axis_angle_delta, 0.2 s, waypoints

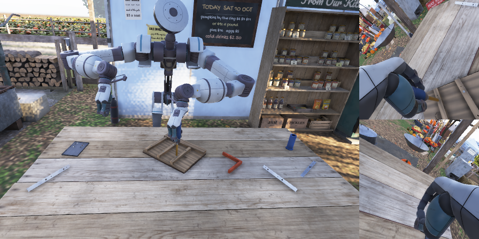R 630 -363 255, 0 0 -100, 98 -18 0, 0, tips 24 50 133, 27 67 136, 9 55 88. L 725 26 169, -3 19 -98, -87 48 12, 21, tips 21 -31 153, 33 -74 154, 9 -71 155. Base. Camera 1712 -74 750, -90 10 -43, 8 100 5

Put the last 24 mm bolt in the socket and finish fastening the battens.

right position: 0.0 0.1 0.1; rotation: 0.99 -0.17 0.00 1.0; thumb: 0.0 0.1 0.0; index: 0.0 -0.1 0.0; middle: 0.0 0.0 0.0
left position: -0.1 0.0 -0.5; rotation: -0.71 -0.18 -0.68 0.7; gripper: 0.7; thumb: 0.2 -2.9 -0.9; index: -0.3 1.5 -0.6; middle: -0.1 1.1 -0.5
base: 0.1 0.0 0.0
